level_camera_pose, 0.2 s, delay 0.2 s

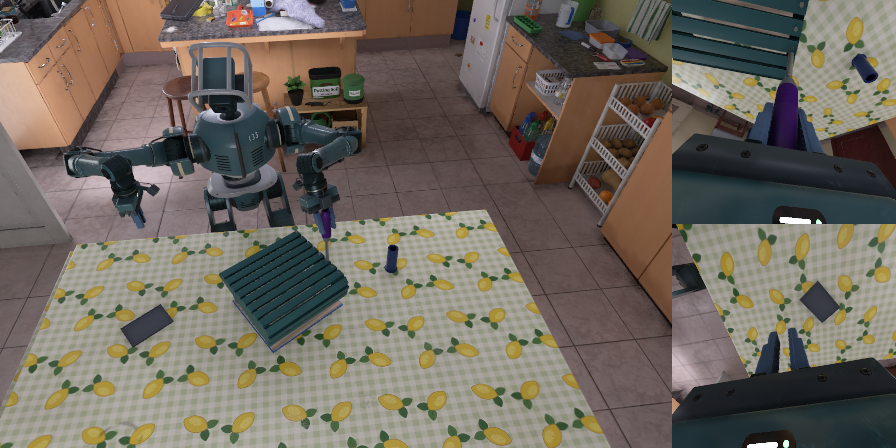R -623 932 982, 0 100 0, 15 0 -99, 14. L -43 936 954, 22 93 -31, 81 0 58, 31. Base. Camera 1283, -1 70 72, 100 2 0
R344733496500600500515500401014 L489734488522593469581500558031 B500500500

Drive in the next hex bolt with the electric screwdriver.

L488734490522593469581500558001
